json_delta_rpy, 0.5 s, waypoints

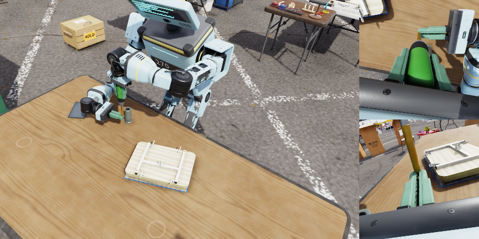R 462 -45 127, -27 96 -4, 96 27 0, 3. L 460 -36 274, 0 0 -100, 2 -100 0, 33. Base. Camera 1232 803 1094, -64 -40 -65, -58 81 7

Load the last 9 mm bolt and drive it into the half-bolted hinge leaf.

{"right": {"position": {"x": -0.1, "y": 0.3, "z": 2.0}, "rotation": {"roll": 0.3, "pitch": 0.0, "yaw": 0.1}, "grip": 0.04}, "left": {"position": {"x": -0.2, "y": 1.0, "z": 2.5}, "rotation": {"roll": 0.0, "pitch": 0.0, "yaw": -0.1}, "grip": 0.21}, "base": {"forward": 0.0, "left": 0.1, "turn_left": 0.0}}
